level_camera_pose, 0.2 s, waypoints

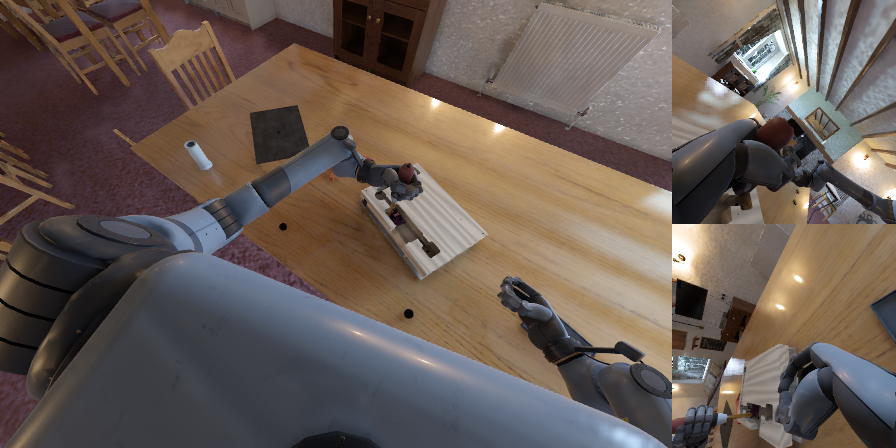R 378 525 125, -75 -1 67, 55 56 62, 0, tips 18 39 107, 24 50 109, 6 43 72, -13 41 64. L 179 438 291, 33 -3 -94, -94 4 -33, 0, tips 38 -59 104, 24 -37 71, 6 -36 70, -12 -32 64. Base. Head 21 62. Camera 648, 0 88 47, 100 0 0
R594631281425499567555556562000t500500500i500500500m500500500r500500500 L545609323533497406406504467000t500500500i500500500m500500500r500500500 B500500500 E500500

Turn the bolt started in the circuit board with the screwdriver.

R595631281425499567555557562000m500500499 L545611323533496406406503467000t498495498i500493485m502490487r500488490
